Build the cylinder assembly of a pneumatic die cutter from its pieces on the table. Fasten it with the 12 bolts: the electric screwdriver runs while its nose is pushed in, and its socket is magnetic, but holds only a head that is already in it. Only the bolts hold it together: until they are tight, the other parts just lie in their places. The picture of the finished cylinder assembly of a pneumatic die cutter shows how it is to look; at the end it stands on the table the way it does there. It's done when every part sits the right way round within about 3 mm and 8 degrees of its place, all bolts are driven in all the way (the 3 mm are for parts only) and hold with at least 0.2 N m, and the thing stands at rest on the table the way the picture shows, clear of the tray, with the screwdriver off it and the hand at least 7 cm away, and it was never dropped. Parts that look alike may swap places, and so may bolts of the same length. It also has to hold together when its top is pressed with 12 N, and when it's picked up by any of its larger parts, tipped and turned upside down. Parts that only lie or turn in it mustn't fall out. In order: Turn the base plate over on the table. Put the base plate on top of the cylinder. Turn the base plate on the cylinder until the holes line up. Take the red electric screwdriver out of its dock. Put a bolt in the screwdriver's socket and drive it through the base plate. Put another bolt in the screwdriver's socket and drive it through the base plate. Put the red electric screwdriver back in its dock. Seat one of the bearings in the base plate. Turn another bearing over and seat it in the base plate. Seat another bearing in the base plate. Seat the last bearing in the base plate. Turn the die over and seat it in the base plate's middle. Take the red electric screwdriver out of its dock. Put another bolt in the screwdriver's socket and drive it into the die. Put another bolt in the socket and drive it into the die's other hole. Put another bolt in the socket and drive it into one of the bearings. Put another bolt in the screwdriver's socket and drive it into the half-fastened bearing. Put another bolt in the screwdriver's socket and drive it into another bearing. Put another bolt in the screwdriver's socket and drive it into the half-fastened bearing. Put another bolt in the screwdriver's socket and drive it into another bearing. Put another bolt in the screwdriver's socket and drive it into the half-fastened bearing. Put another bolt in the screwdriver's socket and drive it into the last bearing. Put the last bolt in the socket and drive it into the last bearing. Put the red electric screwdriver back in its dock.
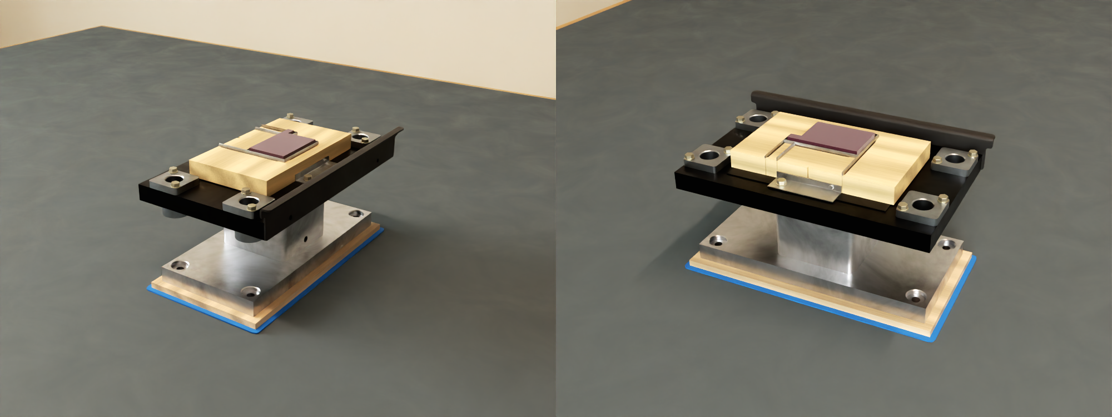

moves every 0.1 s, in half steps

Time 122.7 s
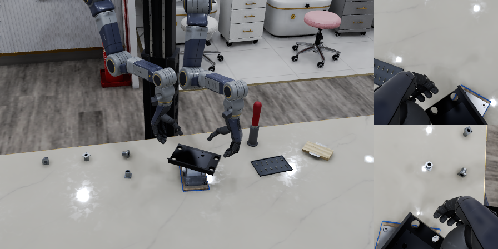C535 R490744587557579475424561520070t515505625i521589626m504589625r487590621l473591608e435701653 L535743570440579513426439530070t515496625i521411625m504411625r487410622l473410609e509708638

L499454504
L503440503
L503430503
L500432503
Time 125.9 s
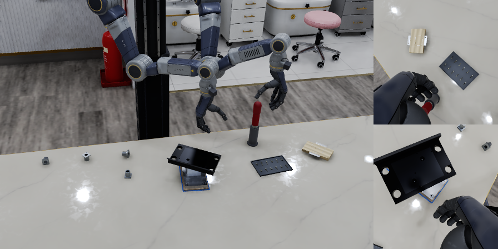C535 R535744609562579502422561485070t515505625i521589626m504589625r487590621l473591608e456701646 L583720614440579486421439495070t515496625i521411625m504411625r487410622l473410609e530700647

hold
hold
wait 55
Lt500502500i500497500m499499501
Lt500512499i500485497m499491499r500496499l500498499
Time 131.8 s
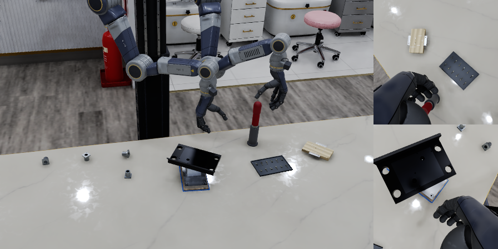C535 R535744609562579502422561485070t515505625i521589626m504589625r487590621l473591608e456701646 L583720614440579486421439495071t515496625i521410625m504411625r487410622l473410609e530700647

Lt499525494i500471490m500479495r500486497l499490496
Lt499533486i499470486m500469488r500473491l498480490
Lt500528484i500475486m500471487r501470488l497473482
Lt499516488i500486490r501474486l498477482
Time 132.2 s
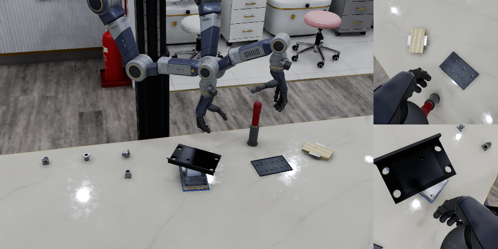C535 R535744609562579502422561485070t515505625i521589626m504589625r487590621l473591608e456701646 L583720614440579486421439495096t514530613i521377612m504380615r487384614l471392600e530700647

Lt501506494m500489493
Lt501502497i500498498r500493495
Lt501501498l499495494
hold
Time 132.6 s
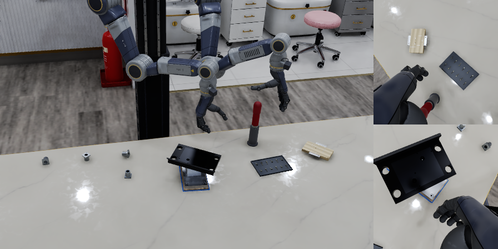C535 R535744609562579502422561485070t515505625i521589626m504589625r487590621l473591608e456701646 L583720614440579486421439495096t515536607i521370607m504370608r488370605l470377587e530700647

hold
hold
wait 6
R496498501 Lt500499500m500501500r500501501
R489498497499494501500 L490502499500506497500t500499501i500501501m500501501
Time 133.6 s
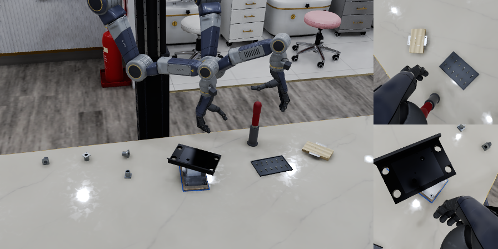C535 R535744609562579502422561485070t515505625i521589626m504589625r487590621l473591608e456701646 L583720614440579487421439495096t515536606i521370607m504370608r488370605l469375584e530700647

R476500493496486504500 L483506494499512496500
R455500486494474508500 L469510486496524490500
R435498480491462511500 L455516480494534486500
R424498474489452514500 L441522474494542483500
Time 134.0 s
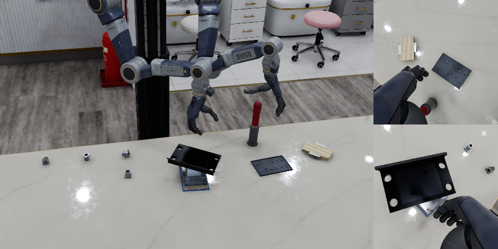C535 R524744606555583511424555464070t515505625i521589626m504589625r487590621l473591608e450704645 L576723611445584496417446514096t515535607i521371608m504370609r488371606l469375584e525703652

R417498473487448516500 L434526470494548480500
R412496472487446516500 L429526469493552479500
R410496472487444518500 L425526470493552479500
R412498472487444518500 L425526470493550479500
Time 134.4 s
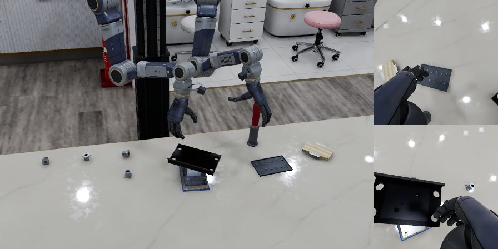C535 R504744600536590522441541431070t515505625i521589626m504589625r487590621l473591608e438708647 L561730604461591511422461548096t515535607i521371608m504370609r488371606l469375584e519708665

R414500473486444517500 L431526470492550480500
R414502473486446517500 L432528472492548483500
R412502474487446516500 L434532473490548484500
R417502476486448511500 L431534473486550486500
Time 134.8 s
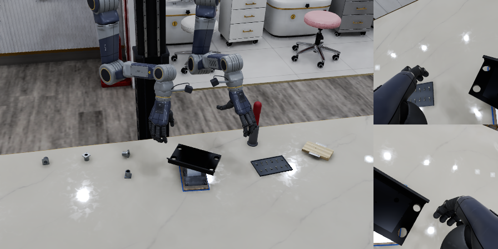C535 R484745594516596524471528409070t515505625i521589626m504589625r487590621l473591608e427711654 L547737598479596516441475577096t515535607i521371608m504370609r488371606l469375584e519711677

R422502479482450507500 L428534473482552487500
R419502481480448503500 L429530474480552491500
R414504484482446499500 L432528474479550496500
R411502481480444497500 L431530473477550494500
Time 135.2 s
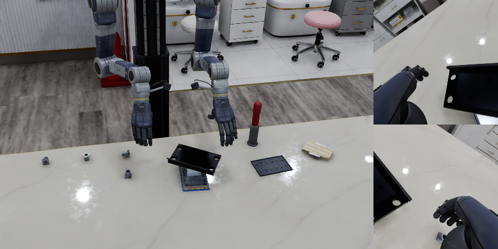C535 R466746589508599515509514401070t515505625i521589626m504589625r487590621l473591608e418712669 L532744591490599507475490596096t515535607i521371608m504370609r488371606l469375584e521712686

R411500479479444496500 L431534473477552494500
R408500476477446494500 L434532476477552494500
R407498474479446496500 L438528477477548494500
R407500474479444496500 L443526480480544494500
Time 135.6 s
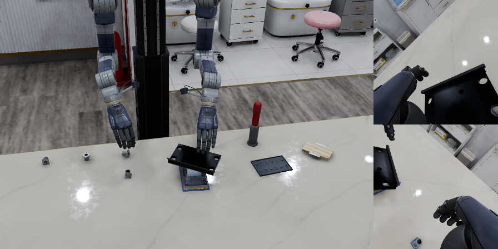C535 R446746583508600502548498412070t515505625i521589626m504589625r487590621l473591608e418710679 L518751585495600494512507599096t515535607i521371608m504370609r488371606l469375584e523712691

R410502474479444496500 L452524480483540497500
R418502474479450496500 L468516484487528499500
R431500476482456496500 L482508493493516499500
R449500486487466499500 L490504499
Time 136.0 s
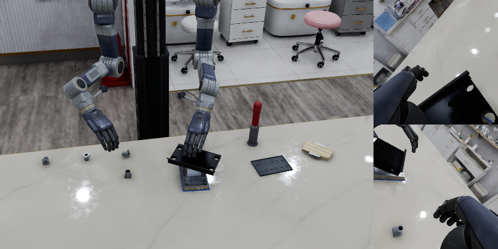C535 R429746577513599491574484435070t515505625i521589626m504589625r487590621l473591608e423712669 L511754582496599487531513594096t515535607i521371608m504370609r488371606l469375584e523712690

R469500494492478500500
R486500500 L500498503499500501500
R496500501500498500500
R500500503500500500500 L503498503
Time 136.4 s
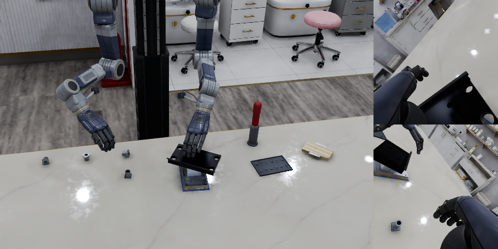C535 R426746576514598490579483441070t515505625i521589626m504589625r487590621l473591608e423712664 L511754582495599487531514594096t515535607i521371608m504370609r488371606l469375584e523712690

hold
hold
hold
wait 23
L501506501
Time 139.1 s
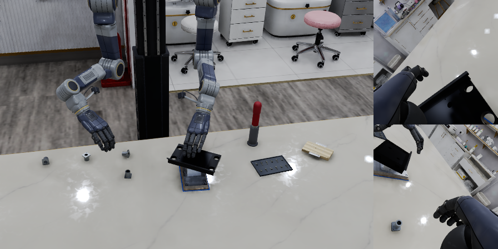C535 R426746576514599490579483441070t515505625i521589626m504589625r487590621l473591608e423712664 L511754582495599487531514594096t515535607i521371608m504370609r488371606l469375584e523712690

L501512501501502501500
L504520501
L506528500504502501500
L507532499504502501500
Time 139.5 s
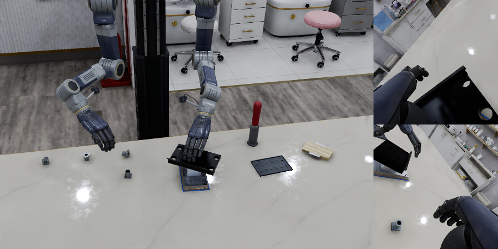C535 R426746576514599490579483441070t515505625i521589626m504589625r487590621l473591608e423712664 L512759582494599489532512594096t515535607i521371608m504370609r488371606l469375584e522712689

L507530499503502503500
L504526499
L501522499
L500518500
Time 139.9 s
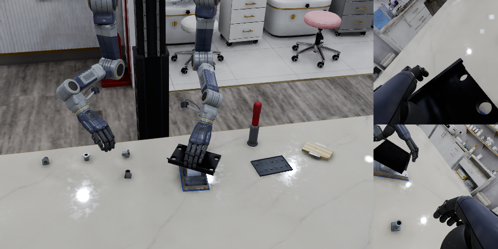C535 R426746576514599490579483441070t515505625i521589626m504589625r487590621l473591608e423712664 L512765581493599490533512594096t515535607i521371608m504370609r488371606l469375584e522712687

L499514499
L500508500
L501504501
hold
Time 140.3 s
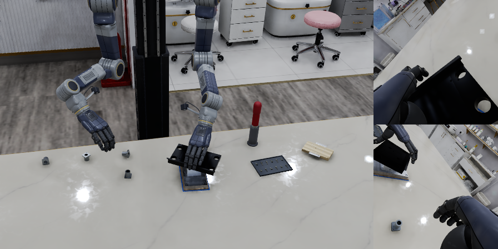C535 R426746576514599490579483441070t515505625i521589626m504589625r487590621l473591608e424712664 L512767581493599490533512594096t515535607i521371608m504370609r488371606l469375584e521712686

hold
Lt500497503i500504503m500505504r500504504l501504505
Lt500496504i500504504r500505504
Lt500496504i500504504m500505504r500505504l502505505
Lt500497503i500504504m500505504r500506504l502505505
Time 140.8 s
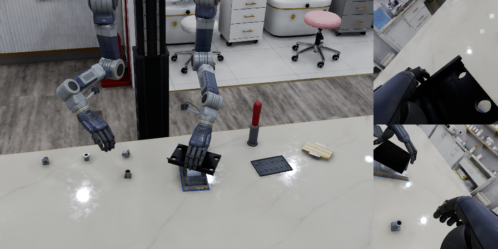C535 R426746576514599490579483441070t515505625i521589626m504589625r487590621l473591608e424712664 L513767581493599490533512594096t515532611i521375611m504375613r488375610l471380589e521712686

Lt500497502i500505504m500505504r500505504l501504504
Lt500497502i500506504m500505504r500505504
Lt500497502i500506504m500505504r499504503l500504503
L500500503i500501501m500505504r499505503l500504504
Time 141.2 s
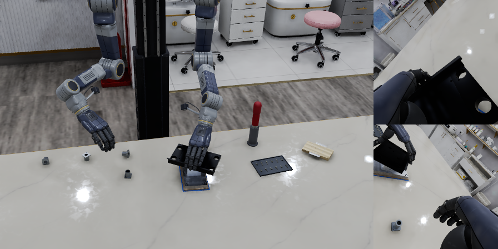C535 R426746576514599490579483441070t515505625i521589626m504589625r487590621l473591608e423712664 L512767581493599490533512594096t515528614i521380615m504381618r488381614l472384593e521712686

Lt500498502m500505504r500501500l500504503
Lt500497502i500500499m500506503l500504504
Lt500495503m500502500r500499500l500505503
Lt500495503l500505504
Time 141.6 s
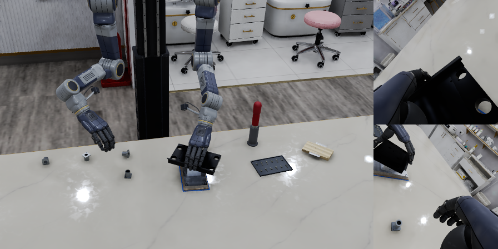C535 R426746576514599490579483441070t515505625i521589626m504589625r487590621l473591608e423712664 L512767581493599490533512594096t515524616i521380615m504386621r488381614l472390598e521712686

Lt500495503r500499500l500505504
Li500499500l500505503
Lt500497501m500501500l500505503
Lt500498501
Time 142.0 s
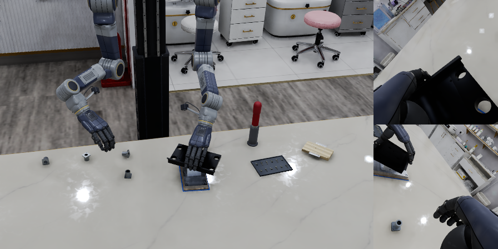C535 R426746576514599490579483441070t515505625i521589626m504589625r487590621l473591608e423712664 L512767581493599490533512594096t515519619i521378614m504385620r487380614l472397603e521712686

Lt500498501m500501500l500500501
hold
Lt500496502m500501500r500501500l501501501
Lt500487504i500508504m500504501r500504501l500493495
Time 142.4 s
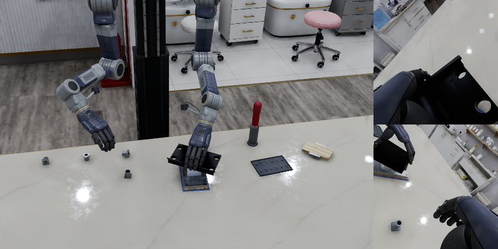C535 R426746576514599490579483441070t515505625i521589626m504589625r487590621l473591608e423712664 L512767581493599490533512594096t515518620i521378614m504384620r487380614l472398604e521712686

Lt500471505i499516506m500509502r500505502
Lt501457504i499522508m500513503r500506502
Lm500513502
Lm500512502
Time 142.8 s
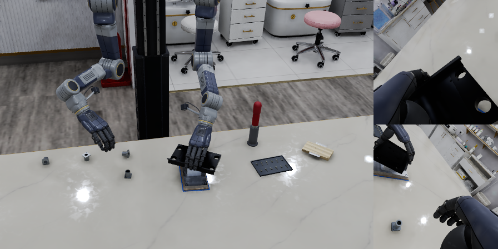C535 R426746576514599490579483441070t515505625i521589626m504589625r487590621l473591608e424712664 L512767581493599490533511594096t515514621i521381616m504387620r487382614l472391598e521712686

Li500520507
hold
hold
Lt500460503
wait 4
Lt499460503
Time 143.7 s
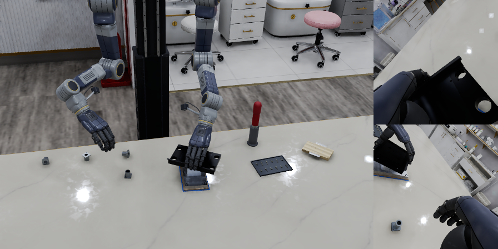C535 R426746576514599490579483441070t515505625i521589626m504589625r487590621l473591608e424712664 L512767581493599490533511594096t516514621i521381616m504387620r487382614l472391598e521712686

Li500519507
hold
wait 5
R508500503499498499500 L499496501
R521502504497496497500 L499494501
